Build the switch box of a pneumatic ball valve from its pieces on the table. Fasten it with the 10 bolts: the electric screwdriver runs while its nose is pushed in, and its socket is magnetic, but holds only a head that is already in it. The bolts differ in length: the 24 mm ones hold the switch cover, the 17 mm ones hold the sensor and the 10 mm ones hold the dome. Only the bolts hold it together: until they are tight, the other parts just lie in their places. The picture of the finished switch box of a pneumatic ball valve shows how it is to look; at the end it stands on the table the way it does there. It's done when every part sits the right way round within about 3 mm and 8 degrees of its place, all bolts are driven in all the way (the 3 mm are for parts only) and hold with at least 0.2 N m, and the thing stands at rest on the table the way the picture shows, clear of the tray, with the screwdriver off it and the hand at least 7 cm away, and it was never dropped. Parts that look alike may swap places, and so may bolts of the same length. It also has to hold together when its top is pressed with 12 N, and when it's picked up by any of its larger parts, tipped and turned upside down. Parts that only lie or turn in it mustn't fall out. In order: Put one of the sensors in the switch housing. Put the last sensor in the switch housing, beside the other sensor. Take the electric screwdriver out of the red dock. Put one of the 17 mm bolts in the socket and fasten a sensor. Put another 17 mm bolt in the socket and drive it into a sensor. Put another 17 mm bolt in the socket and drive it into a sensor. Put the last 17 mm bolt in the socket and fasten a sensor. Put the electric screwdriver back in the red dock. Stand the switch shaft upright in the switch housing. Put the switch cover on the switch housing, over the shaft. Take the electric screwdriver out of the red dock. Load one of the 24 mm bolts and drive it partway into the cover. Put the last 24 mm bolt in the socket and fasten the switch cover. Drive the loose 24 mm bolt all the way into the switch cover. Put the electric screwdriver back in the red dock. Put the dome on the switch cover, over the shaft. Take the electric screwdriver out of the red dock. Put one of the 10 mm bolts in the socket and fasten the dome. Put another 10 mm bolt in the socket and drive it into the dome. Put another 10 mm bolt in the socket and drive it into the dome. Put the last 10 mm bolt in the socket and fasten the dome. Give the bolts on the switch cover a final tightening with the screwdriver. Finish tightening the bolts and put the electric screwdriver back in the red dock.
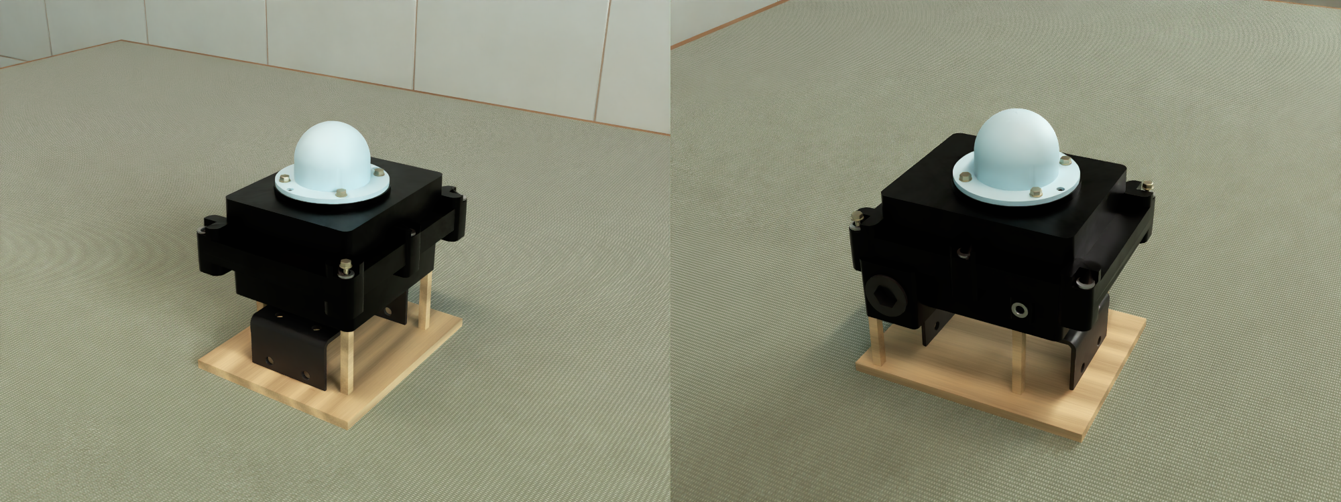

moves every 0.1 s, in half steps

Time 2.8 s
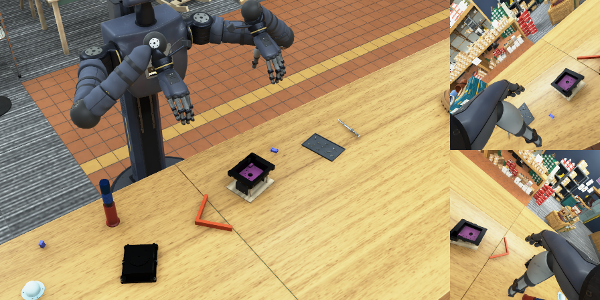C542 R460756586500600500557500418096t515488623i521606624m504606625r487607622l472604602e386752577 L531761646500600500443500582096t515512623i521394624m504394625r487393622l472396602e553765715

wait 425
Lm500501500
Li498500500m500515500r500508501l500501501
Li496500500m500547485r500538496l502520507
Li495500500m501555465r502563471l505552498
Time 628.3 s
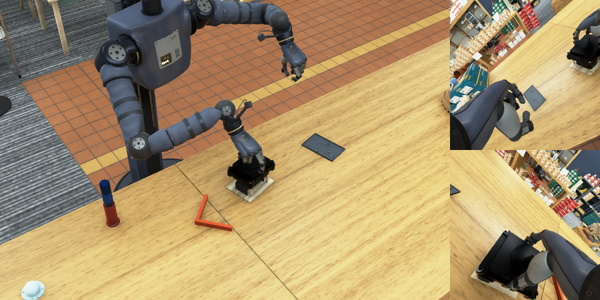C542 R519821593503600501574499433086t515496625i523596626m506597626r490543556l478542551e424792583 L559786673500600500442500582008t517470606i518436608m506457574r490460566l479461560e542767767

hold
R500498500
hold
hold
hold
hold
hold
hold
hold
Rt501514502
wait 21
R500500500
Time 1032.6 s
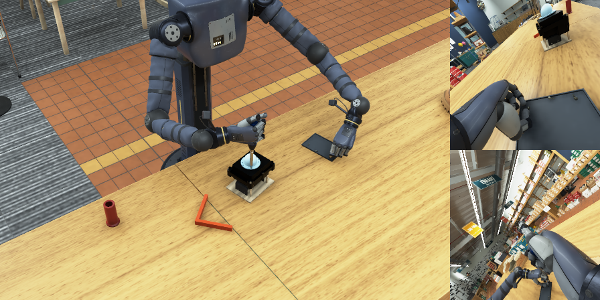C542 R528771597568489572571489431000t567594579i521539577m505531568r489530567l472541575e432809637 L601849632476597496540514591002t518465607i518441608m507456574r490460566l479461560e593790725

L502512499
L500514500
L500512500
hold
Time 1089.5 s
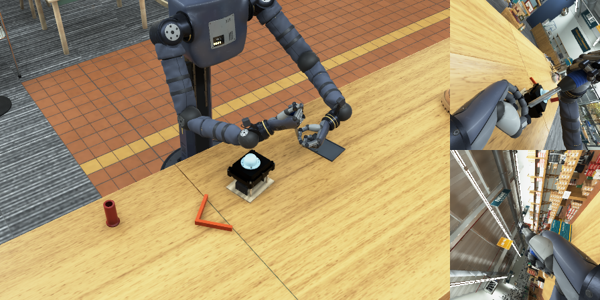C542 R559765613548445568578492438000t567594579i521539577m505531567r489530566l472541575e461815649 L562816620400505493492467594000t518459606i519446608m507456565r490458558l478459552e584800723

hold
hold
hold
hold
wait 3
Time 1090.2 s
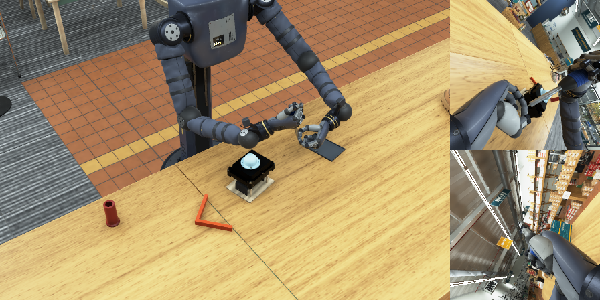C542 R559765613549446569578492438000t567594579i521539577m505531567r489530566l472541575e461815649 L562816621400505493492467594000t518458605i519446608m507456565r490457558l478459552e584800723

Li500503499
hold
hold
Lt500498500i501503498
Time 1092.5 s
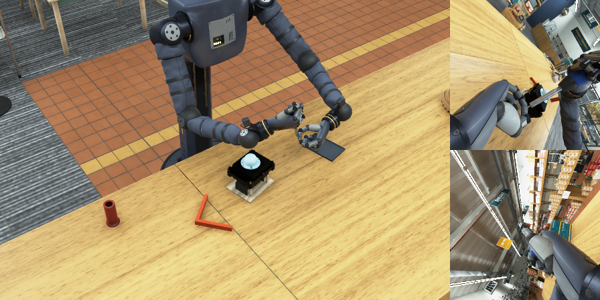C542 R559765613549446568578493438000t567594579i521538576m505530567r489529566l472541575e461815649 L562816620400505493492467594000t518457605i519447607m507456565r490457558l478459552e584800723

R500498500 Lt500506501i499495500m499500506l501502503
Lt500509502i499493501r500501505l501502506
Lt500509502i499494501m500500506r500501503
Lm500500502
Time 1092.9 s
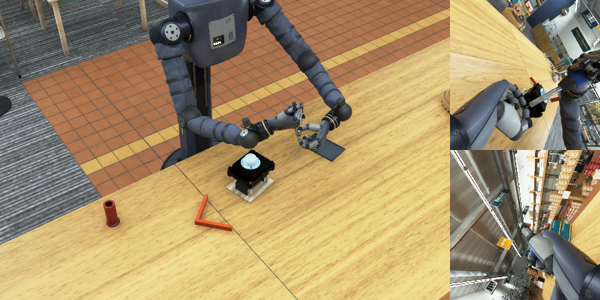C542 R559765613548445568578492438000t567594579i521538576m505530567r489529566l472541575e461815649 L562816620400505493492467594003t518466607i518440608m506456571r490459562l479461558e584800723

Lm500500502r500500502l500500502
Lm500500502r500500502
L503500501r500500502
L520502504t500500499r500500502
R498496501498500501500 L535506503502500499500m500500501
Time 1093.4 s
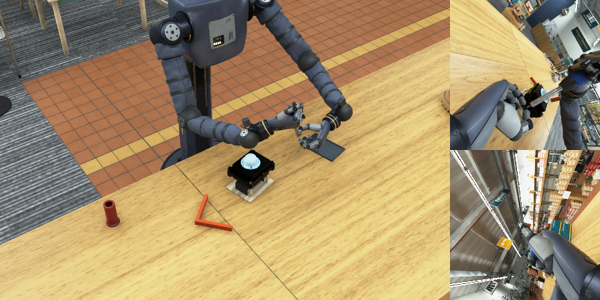C542 R559765613548445568578492438000t567594579i521538576m505530567r489529566l472541575e461815649 L563816621400505493492467594005t518467607i518440608m506456574r490459565l479461559e584799723

R491478500495500503500 L537512503503496496500r500501501
R477462498490502507500 L523514498503492492500
R448458498481504511500 L493518494507486486500
R422464499475506516500e408482455 L462520494510480480500
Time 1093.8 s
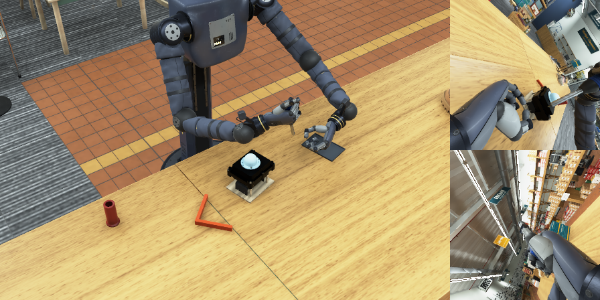C542 R553759612552453572578491438000t567594579i521538576m505530567r489529566l472541575e455813644 L568820620401511488484465592004t518467606i518440608m506456574r490460566l479461559e585799724

R407478500470506521500 L445516495512476474500
R405492501467506520500 L443512496512474474500e526498545
R410510501469506519500 L445510497510474475500
R421526502473506517500 L447510496511476477500
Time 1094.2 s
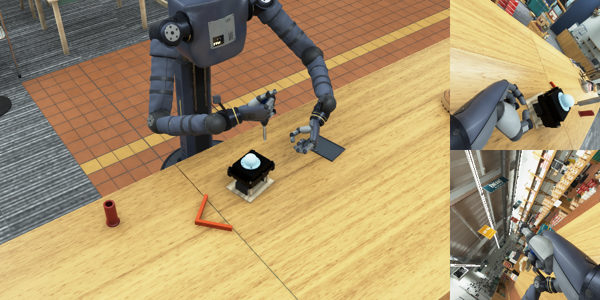C542 R534758612561479576576489436000t567594579i521538576m505530567r489529566l472541575e431809637 L556824618409531472461462584004t518467606i518440608m506456574r490460566l479461559e590799733

R447542501481502511500 L445510495511476477500
R474550501491500504500 L445512495510476475500
R493548499 L446512494511476477500
R500536500 L452512492510476480500
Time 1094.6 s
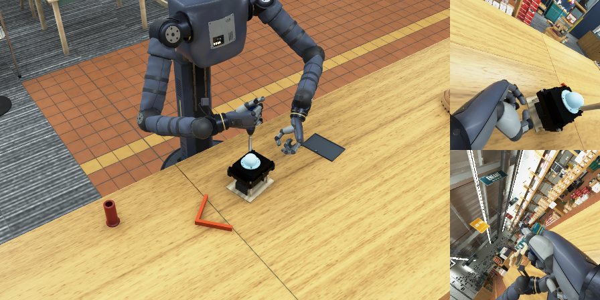C542 R526768613563488576575487436000t567594579i521538576m505530567r489529566l472541575e424811641 L545827617422549460441464572004t518467606i518440608m506456574r490460566l479461559e589799732

R500518500 L462510494506482484500
L471506496504488489500
L486504498
R501498502499500503500 L497502499501498497500
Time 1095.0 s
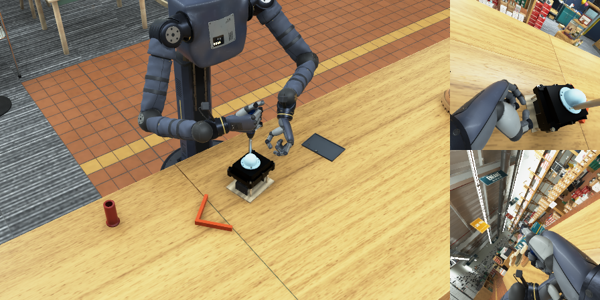C542 R526771612563488577576487436000t567594579i521538576m505530567r489529566l472541575e424812643 L538829615431556455431467565004t518467606i518440608m506456574r490460566l479461559e584803728

hold
R500498500498500501500
hold
hold
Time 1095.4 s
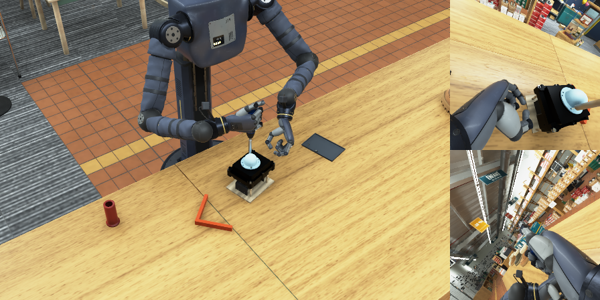C542 R526771612563488577576487436000t567594579i521538576m505530567r489529566l472541575e424811642 L539829615431557455431467564004t518467606i518440608m506456574r490460566l479461559e583803728

hold
hold
hold
hold
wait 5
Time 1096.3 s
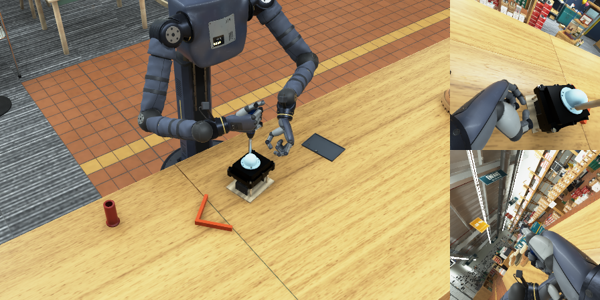C542 R526771612563488577576487436000t567594579i521538576m505530567r489529566l472541575e424811642 L539829615431557455431467564004t518467606i518440608m506456574r490460566l479461559e583803728

hold
hold
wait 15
R500500500
R500502500
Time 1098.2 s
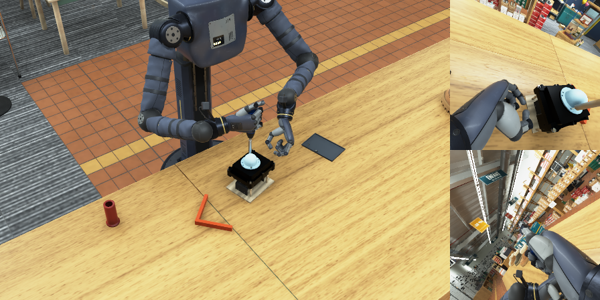C542 R526771612563488577576487436000t567594579i521538576m505530567r489529566l472541575e424811642 L539829615431557455431467564004t518467606i518440608m506456574r490460566l479461559e583803728

R499502498
hold
hold
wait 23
R499500503
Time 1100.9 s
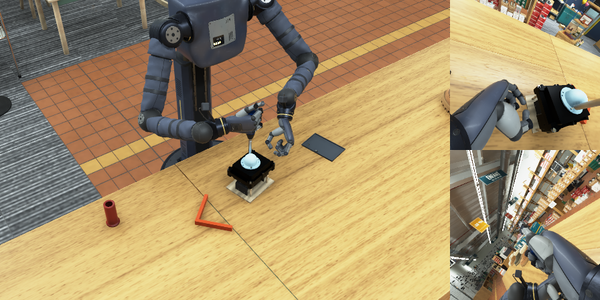C542 R526771612563488577576487436000t567594579i521538576m505530567r489529566l472541575e424811642 L539829615431557455431467564004t518467606i518440608m506456574r490460566l479461559e583803728

R499502503
R498502501
R498502501
hold
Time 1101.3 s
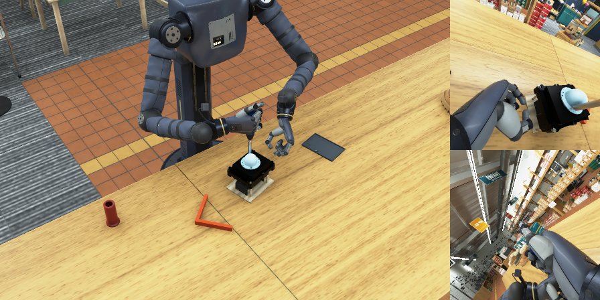C542 R526772612563488577576487436000t567594579i521538576m505530567r489529566l472541575e424812643 L539829615431557455431467564004t518467606i518440608m506456574r490460566l479461559e583803728

hold
hold
hold
R500500500
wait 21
R503500501
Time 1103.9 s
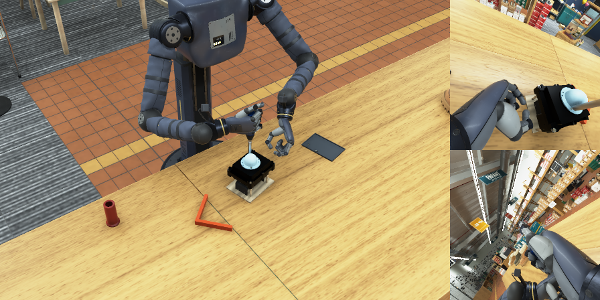C542 R526773612563488577576487436000t567594579i521538576m505530567r489529566l472541575e424812643 L539829615431557455431467564004t518467606i518440608m506456574r490460566l479461559e583803728

R504502500
R502502499
R498502501
R498502501
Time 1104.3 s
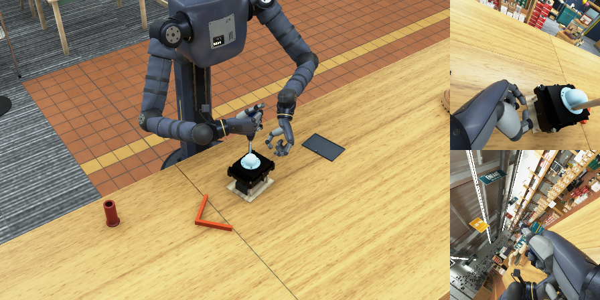C542 R526773612563488577576488436000t567594579i521538576m505530567r489529566l472541575e425812643 L539829615431557455431467564004t518467606i518440608m506456574r490460566l479461559e583803728

hold
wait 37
R501506502
R502512504
R502518504
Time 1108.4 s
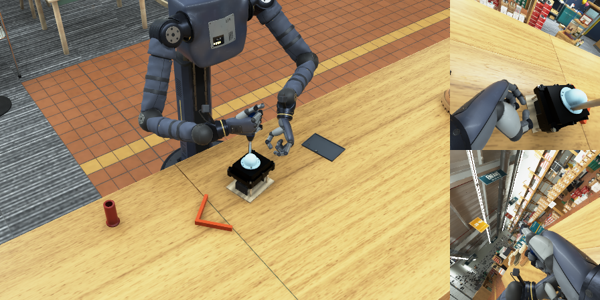C542 R526774612563489577575487436000t567594579i521538576m505530567r489529566l472541575e425812643 L539829615431557455431467564004t518467606i518440608m506456574r490460566l479461559e583803728

R504518503 L500500500
hold
R503514501
R502516499
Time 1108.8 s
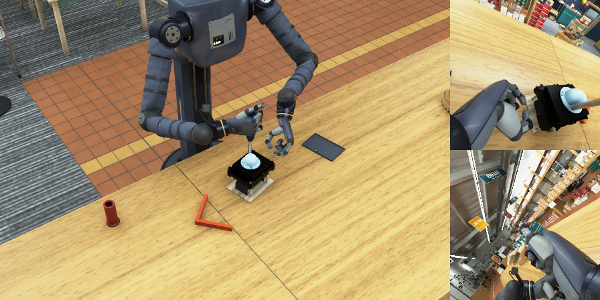C542 R526775613563490577576486436000t568594579i521538576m505530567r489529566l472541575e425812644 L539829616431557455431468565004t518467606i518440608m506456574r490460566l479461559e583803728

hold
hold
hold
hold
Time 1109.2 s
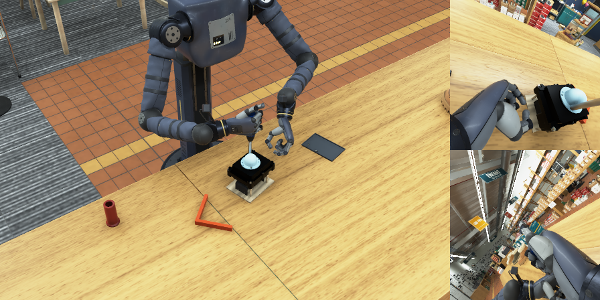C542 R526775613563491577576486436000t568594579i521538576m505530567r489529566l472541575e424812644 L539829616431557455431468564004t518467606i518440608m506456574r490460566l479461559e583803728

hold
Re517516516
R501514497 Lt500499500i500502499
R503516496 L510502502501502497500t500495500i501506499
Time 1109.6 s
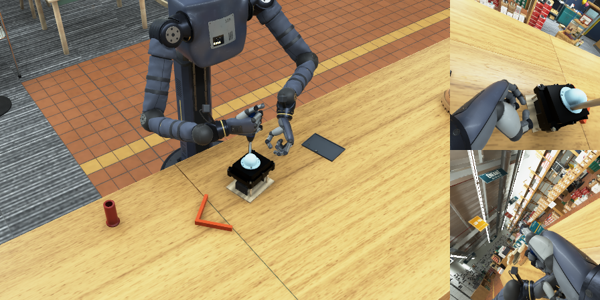C542 R526775613563491577576486436000t568594579i521538576m505530567r489529566l472541575e426814645 L539829616431557455431468564004t518467606i518440608m506456574r490460566l479461559e583803728

L523506507503504492500
R501516497 L535508514506508484500i500505500
L544506519509512478500i500504500
L550504521510514473500i500504500
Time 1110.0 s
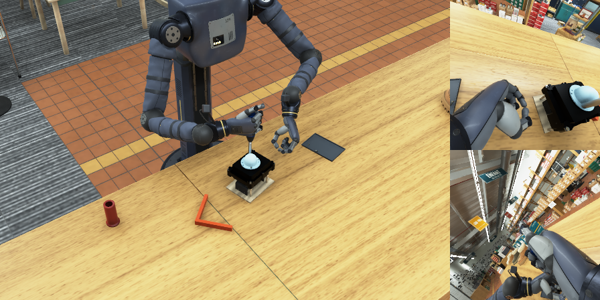C542 R527775613563491577576486436000t568594579i521538576m505530567r489529566l472541575e426814645 L546830619436566461431472567000t518462606i519446608m506456574r490460566l479461559e588799730

R501516497 L553502519508514470500t499498500
L553502519510514469500t499497500
L551502520510514471500t500496500e530462503
L547504520510516471500t500496500
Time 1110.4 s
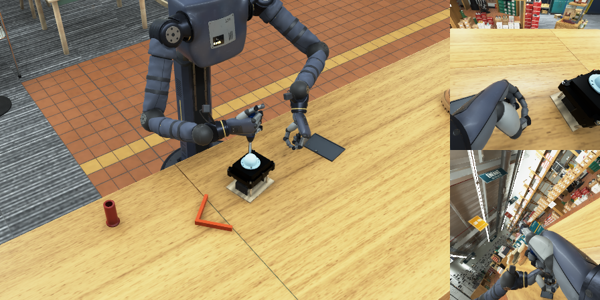C542 R526776613563491577576486436000t568594579i521538576m505530567r489529566l472541575e426814645 L557831625449581472434483573000t517460606i519448608m506456574r490460566l479461559e595792732

L547508520510516469500t501498499i501503499m500500499
L544512519510514469500t501497497i501505497m500500497r500500497l500500497
L542516518510514469500l501500497
L542518518508516470500m500500497r500500497
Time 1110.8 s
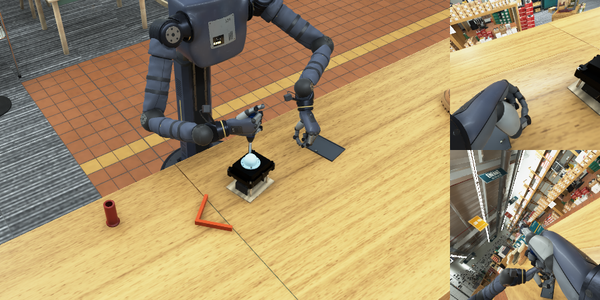C542 R527776613563491577576486436000t568594579i521538576m505530567r489529566l472541575e426814645 L568834630467593483440493579000t518460606i519449608m506456572r490460564l479461557e599787733

L543524522509516472500m500500497r500500497l501499498
L544526523510514471500m500500497r500500497l500500498
L543530526510514469500m500500497r500500497l500500498
L540536523508514470500m500500497r500499497l500500498e507490510
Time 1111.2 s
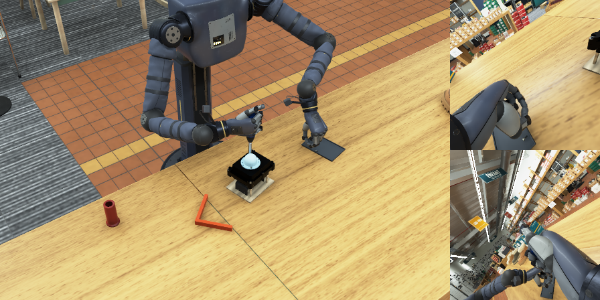C542 R526776613563491577576486436000t568594579i521538576m505530567r489529566l472541575e426814645 L578839636487599493448500586000t518460606i519449608m507456568r490460560l479461555e601785736

L534542520508512474500m500500497l500499498
Ri500500495m500501494r500501495l500500497 L526540512507508481500m500500497
R501514497 L514538502503504492500r500499499l500499499
L505526497501502497500l500499499
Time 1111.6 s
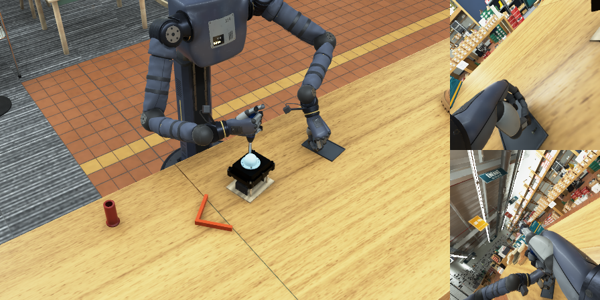C542 R527776613563491577576486436000t568594579i521538576m506530566r489529565l472541574e426814645 L584848639501600497454503589000t518460606i519449608m507456565r490459558l479460553e601785737

L501512497r499499499
Lr499499499
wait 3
R501512497
R497508495
